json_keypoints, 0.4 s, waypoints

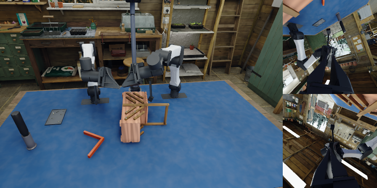R 381 -134 302, 40 91 8, -74 37 -56, 1. L 387 -98 312, -22 -93 -30, 75 -36 56, 15. Camera 1113 -134 744, -82 14 -55, 15 99 2
{"right": {"points": [333.0, -243.4, 292.5, 388.7, -137.7, 307.7, 372.7, -129.7, 295.7]}, "left": {"points": [413.0, 13.8, 347.8, 399.6, -103.9, 322.0, 373.6, -91.5, 302.4]}}

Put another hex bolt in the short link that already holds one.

{"right": {"points": [333.2, -243.0, 293.1, 387.0, -136.4, 308.5, 372.2, -129.1, 297.1]}, "left": {"points": [413.2, 7.6, 345.3, 398.8, -110.1, 319.9, 372.8, -97.4, 300.1]}}
